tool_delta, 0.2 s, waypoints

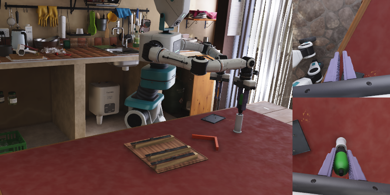R 572 550 1704, 0 100 0, 41 0 -91, 30. L 523 605 2074, 0 100 0, 94 0 -35, 10. Base. Camera 702, 2 29 96, 100 -5 0

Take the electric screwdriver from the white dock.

R500499483500500500490 L451506510500500500501
